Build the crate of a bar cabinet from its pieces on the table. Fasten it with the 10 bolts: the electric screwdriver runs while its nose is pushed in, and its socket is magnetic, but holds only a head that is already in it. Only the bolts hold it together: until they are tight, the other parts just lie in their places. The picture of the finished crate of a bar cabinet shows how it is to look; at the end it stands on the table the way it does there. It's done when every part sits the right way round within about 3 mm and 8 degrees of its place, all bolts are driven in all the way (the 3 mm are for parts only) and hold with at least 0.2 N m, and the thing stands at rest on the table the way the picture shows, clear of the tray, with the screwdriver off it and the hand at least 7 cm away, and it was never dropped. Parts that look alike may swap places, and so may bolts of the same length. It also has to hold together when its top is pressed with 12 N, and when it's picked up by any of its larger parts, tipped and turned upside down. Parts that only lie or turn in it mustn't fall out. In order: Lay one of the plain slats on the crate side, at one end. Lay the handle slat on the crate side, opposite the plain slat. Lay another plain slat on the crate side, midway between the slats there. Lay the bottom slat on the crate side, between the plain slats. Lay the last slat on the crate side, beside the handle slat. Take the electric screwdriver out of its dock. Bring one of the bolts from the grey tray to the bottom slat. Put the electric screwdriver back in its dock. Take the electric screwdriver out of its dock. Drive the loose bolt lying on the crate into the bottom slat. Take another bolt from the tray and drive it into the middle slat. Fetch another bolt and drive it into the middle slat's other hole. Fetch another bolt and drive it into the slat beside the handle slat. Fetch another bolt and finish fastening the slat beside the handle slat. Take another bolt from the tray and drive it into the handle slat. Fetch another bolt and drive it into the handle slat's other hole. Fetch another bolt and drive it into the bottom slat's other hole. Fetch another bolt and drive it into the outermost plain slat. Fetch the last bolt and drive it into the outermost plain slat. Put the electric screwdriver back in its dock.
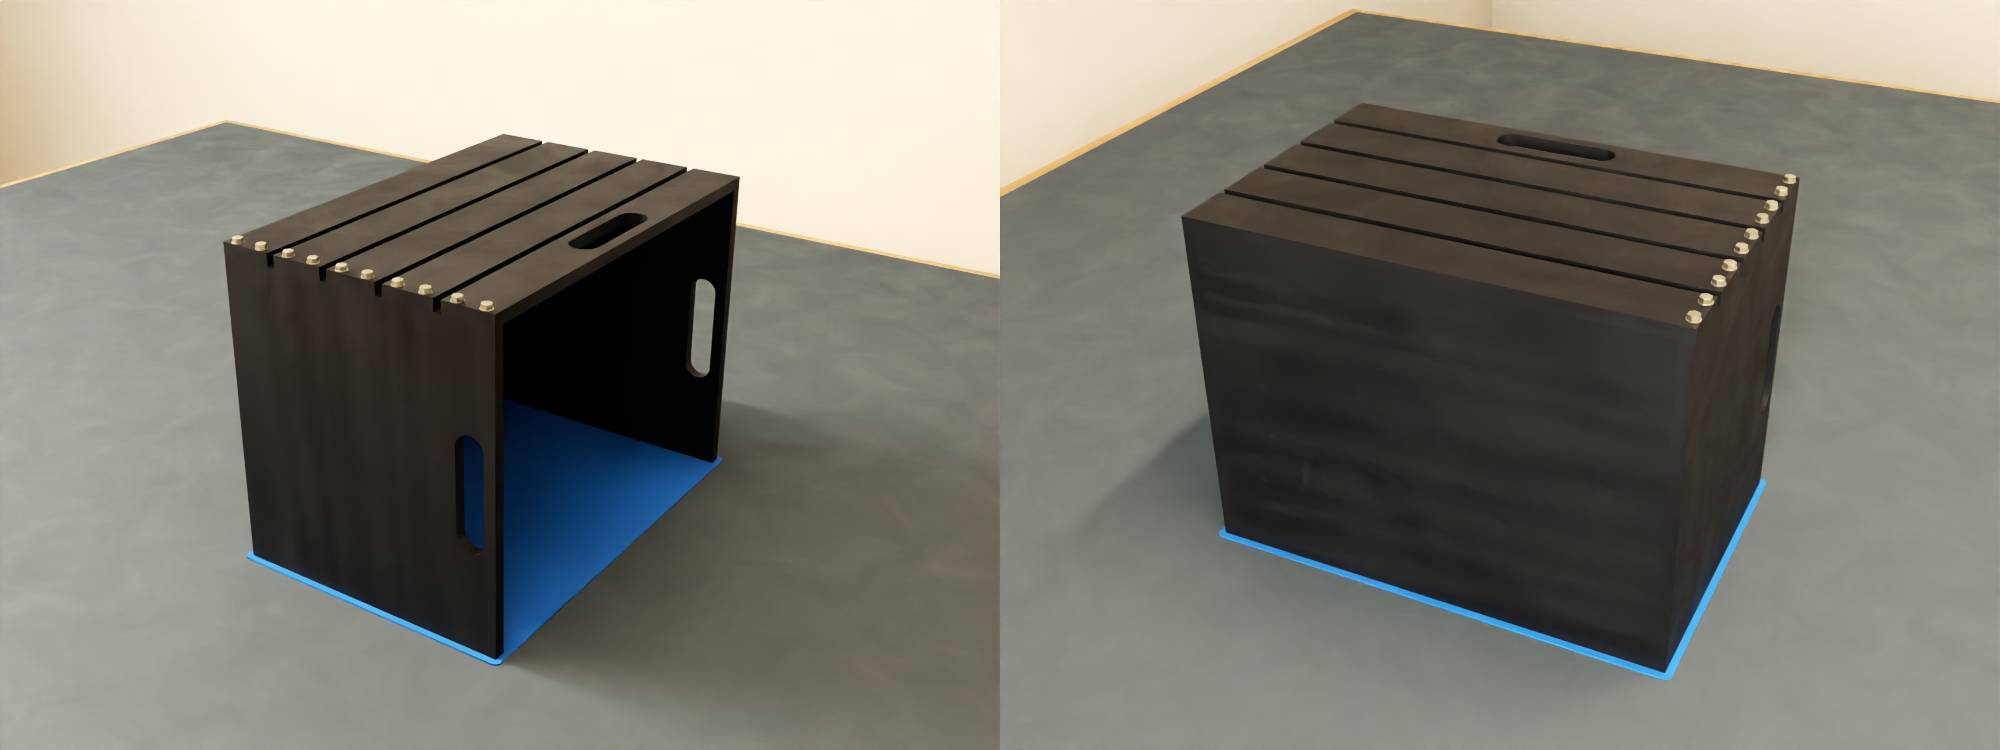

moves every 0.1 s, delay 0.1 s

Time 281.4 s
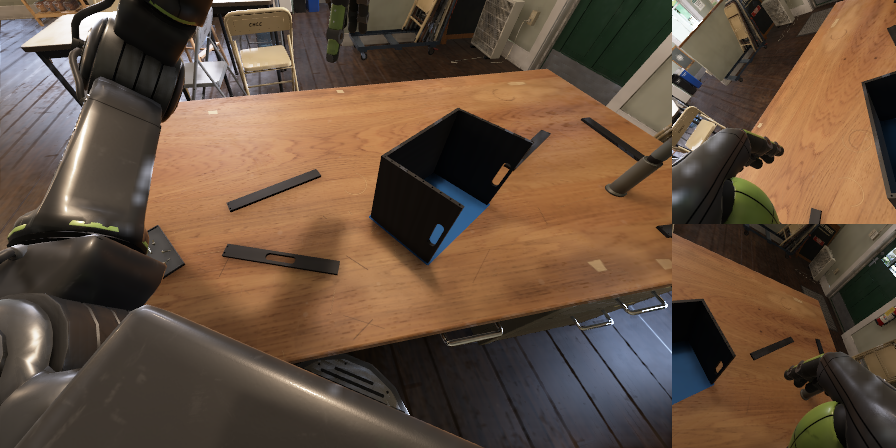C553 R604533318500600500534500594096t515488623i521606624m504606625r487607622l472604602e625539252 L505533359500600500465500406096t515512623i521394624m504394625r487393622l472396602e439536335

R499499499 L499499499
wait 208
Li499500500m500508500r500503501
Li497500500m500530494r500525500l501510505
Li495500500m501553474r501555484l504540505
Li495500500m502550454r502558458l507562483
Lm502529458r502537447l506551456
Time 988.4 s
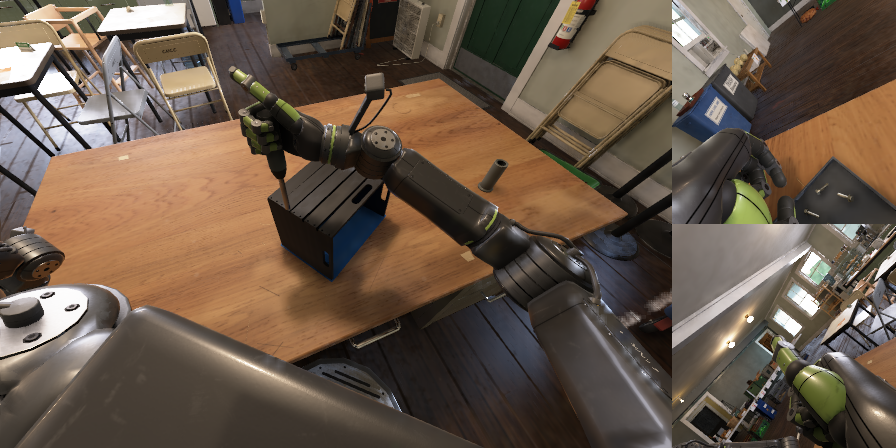C553 R463552329417489445446487583000t564595580i522535562m506532557r489529554l472542570e573583290 L338641288486598489576518562002t518465607i518440608m506456574r490460566l479461560e373540261

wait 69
L499500500500498500500t500502500i500499500
R501498499 L496504502500495500500
R501496499 L493509505500492500500t500503500i499498500
R501491499 L489513508499489500500
R501486499 L489515508499489500500t500501500
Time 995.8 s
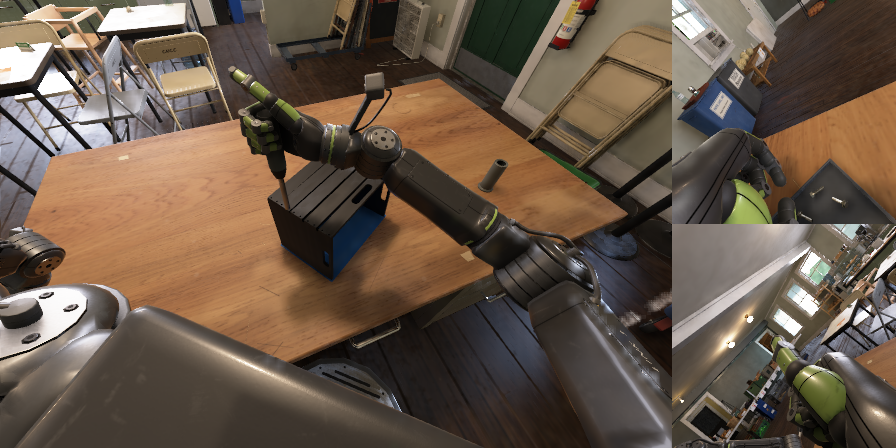C553 R463552329417489445446487583000t564595580i522535562m505532557r489529554l472542570e573583290 L337644289487598488572518567005t518467606i518439608m506456574r490460566l479461560e373542264

R500483498 L494515505500492500500
R500483498 L498513501
R501486498 L500508500
R503490500501500499500 L501503499
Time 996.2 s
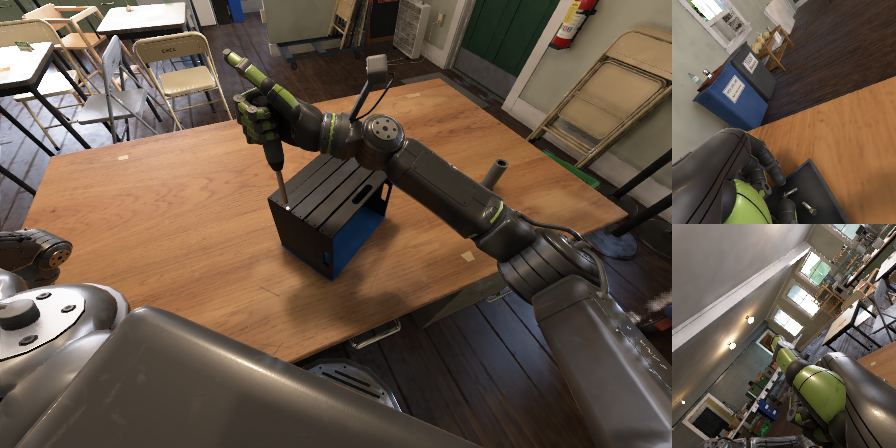C553 R463546329417488445446487583000t564595580i522535562m505532557r489529554l472542570e574579291 L333651291488598486564518575006t517468606i518438608m506456574r490460566l479461560e374548273

R508495502 L501500499
R515497506
R524498511
R531498514 Lt500496501i501505500
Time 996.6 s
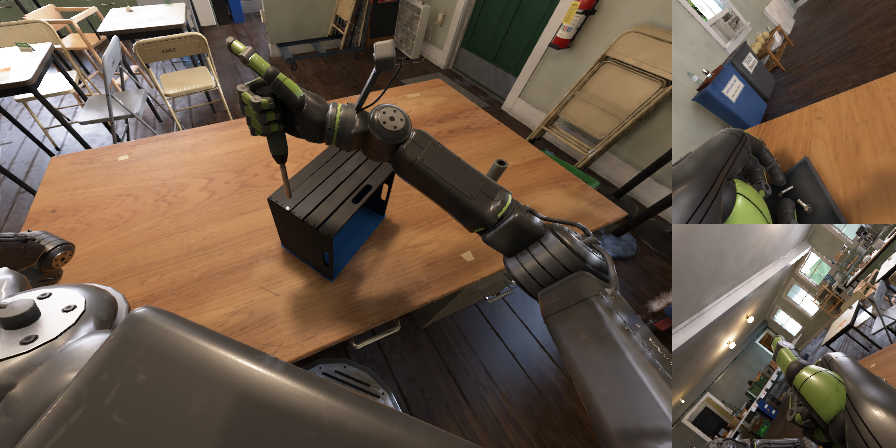C553 R466544330417489445446487583000t564595580i522535562m505532557r489529554l472542570e575578292 L333652291488598486564518575006t517468606i518438608m506456574r490460566l479461560e374548274

R535499515 L500500498
R537498516 L500500498t500496500i501506499
R537497516 Lt500498500i500506500
R535497516 Li500505500
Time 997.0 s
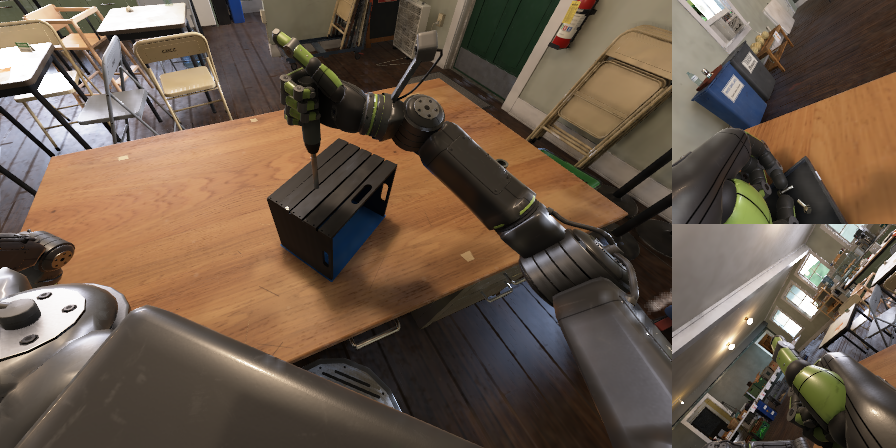C553 R480544338417489445447487584000t564595580i522535562m505532557r489529554l472542570e581578289 L333652291488598486564518575000t517464606i519443608m506456574r490460566l479461560e374548274

R534499515 L500500498t500501500i500505500
R530499513 Lt500500499i500502498r500500499l500500499
R522498509 Lt501499499i501503498m500500497r500500497l501500498
R514498504 Lt500498500l501500497
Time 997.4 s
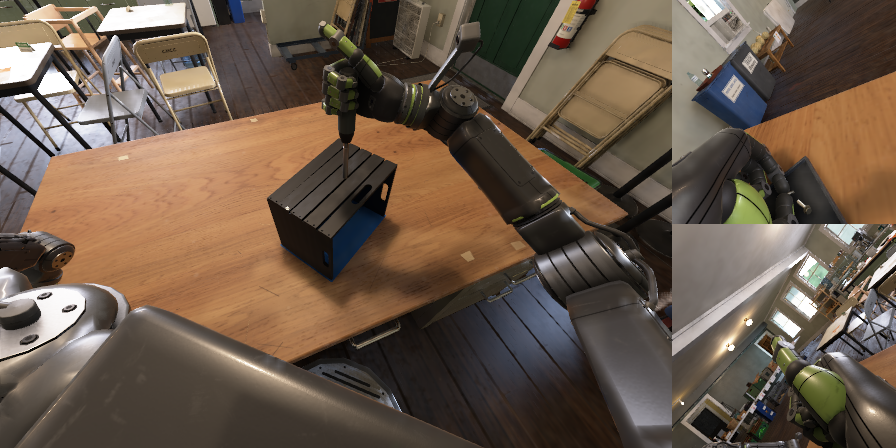C553 R494544344417489445447487584000t564595580i522535562m505532557r489529554l472542570e584578288 L333652291488598486564518575000t517463605i519448608m506456574r490460566l479461559e374549274

Lm500500497r500500497
R502498499 Lm500500497r500500497l500500498
Lt500498500i500502499m500500497l500499498
Lr500499498
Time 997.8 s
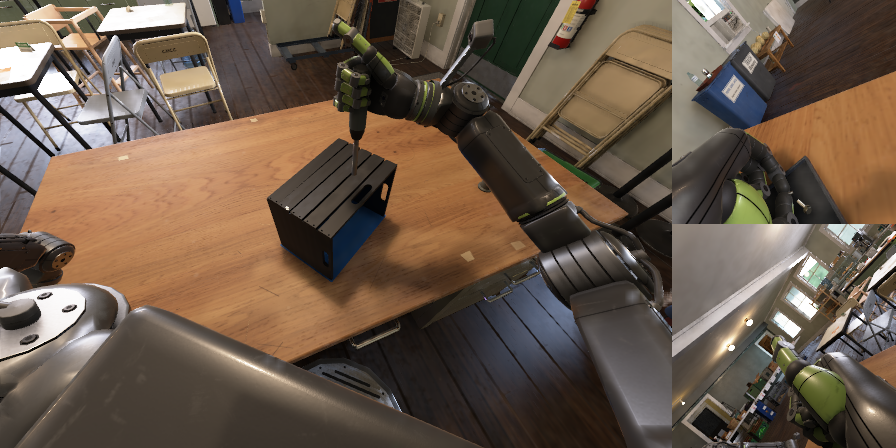C553 R498544346417489445446487583000t564595580i522535562m505532557r489529554l472542570e585577288 L333652291488598486564518575000t518462605i520449607m506456570r490460562l479461556e374549274

Ll500499499
Lm500500499
hold
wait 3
L501497499
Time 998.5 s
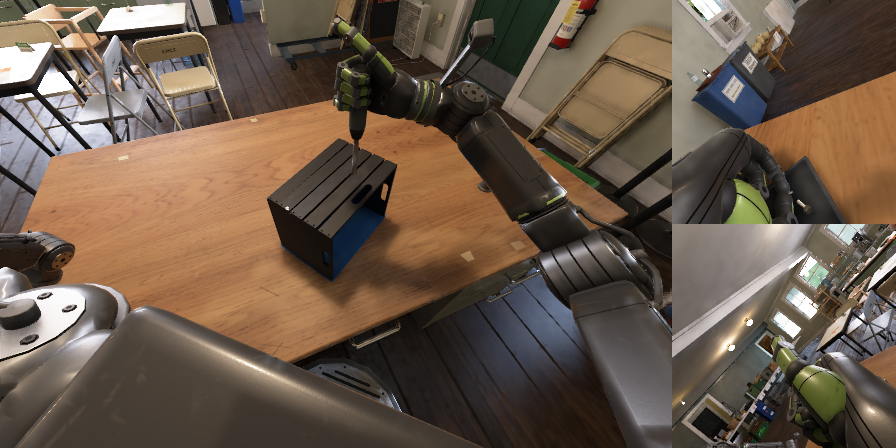C553 R498544346417489445446487583000t564595580i522535562m505532557r489529554l472542570e584577288 L333652291488598486564518575000t517462606i519449608m506456567r490459560l479460555e374549274

L501494499
L500489498
L500486498
L501486499
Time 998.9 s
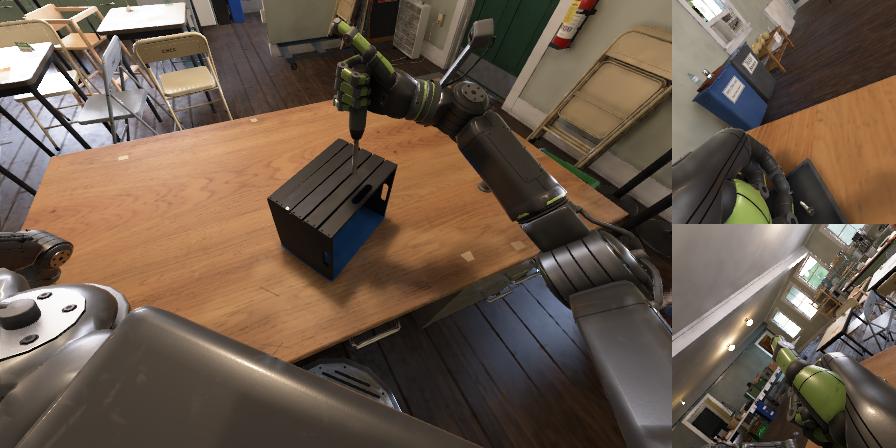C553 R498544346417489445446487583000t564595580i522535562m505532557r489529554l472542570e585577288 L333651291488598486564518575000t517462606i519449608m506456567r490459560l479460555e374548273

L501490499
L501495499
hold
hold
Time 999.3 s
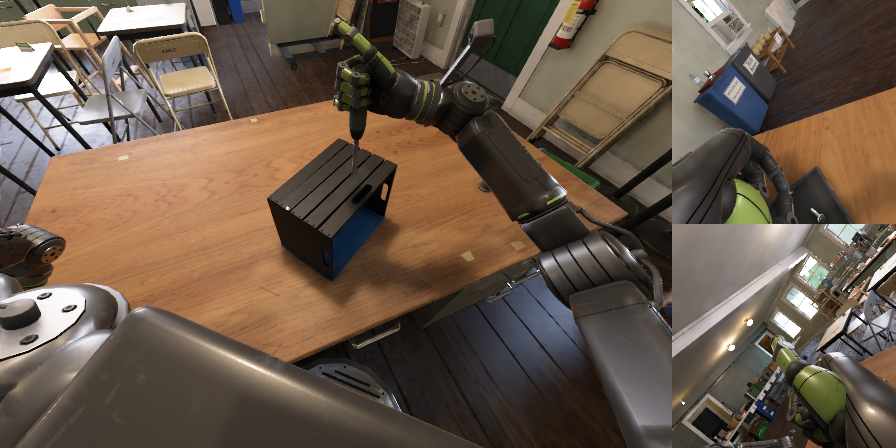C553 R498544346417489445446487583000t564595580i522535562m505532557r489529554l472542570e585577288 L333646291488598486564518575000t517462606i519449608m506456567r490459560l479460555e373546270

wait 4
L501498499
L500494499e499501495
L500488500
L504483504500502498500
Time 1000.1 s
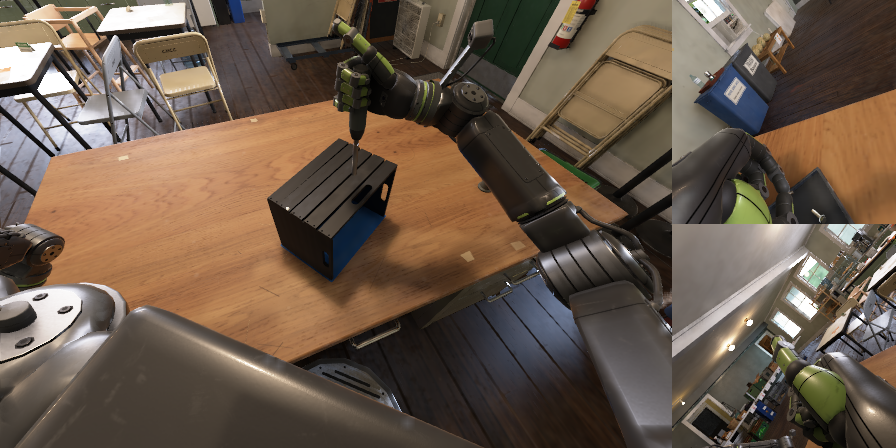C553 R498544346417489445446487583000t564595580i522535562m505532557r489529554l472542570e585577288 L333645291488598486564518575000t517462606i519449608m506456567r490459560l479460555e373546269

L509479510498505495500
L515481520496510491500
L521485529495514487500
L525489534495517484500
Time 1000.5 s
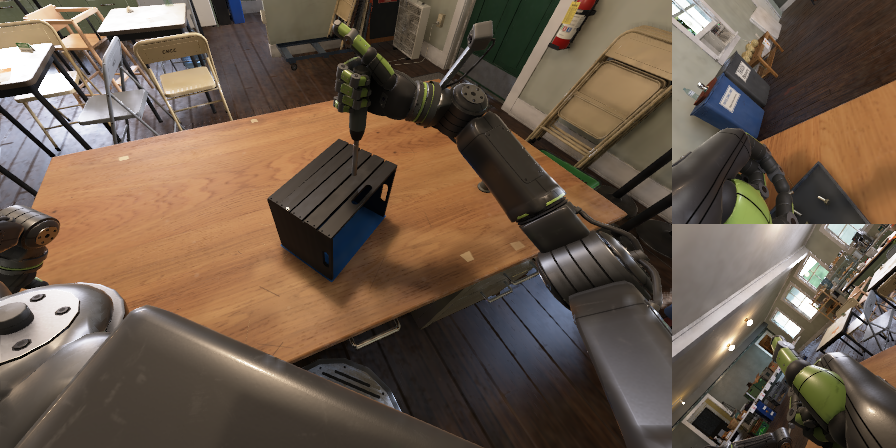C553 R498544346417489445446487583000t564595580i522535562m505532557r489529554l472542570e585577288 L338638298496599483573514567000t517462606i519449608m506456567r490459560l479460555e373544266

L526489535495518483500
L528488534494519484500
L529487534495519484500
L530487533495520484500
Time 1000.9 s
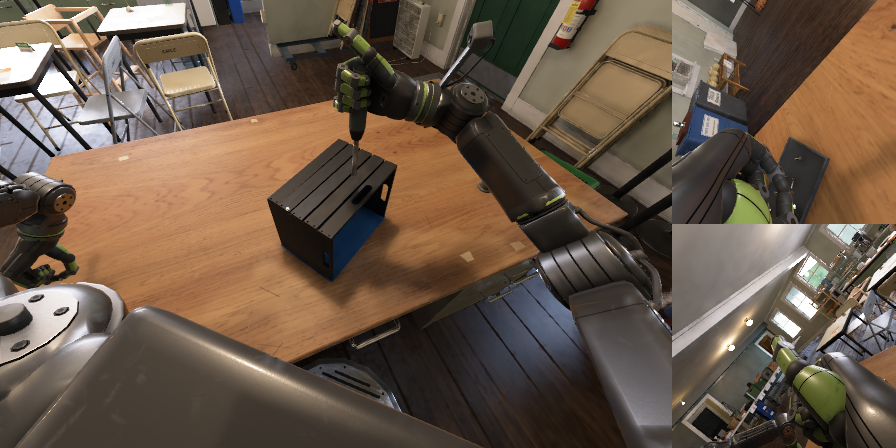C553 R498544346417489445446487583000t564595580i522535562m505532557r489529554l472542570e585577288 L350633312514595473590499544000t518462606i519449608m506456567r490459560l479460555e373546270

L531486533495520484500
L531487531495520484500i500503498
L531487529496520485500
L532487527496520485500
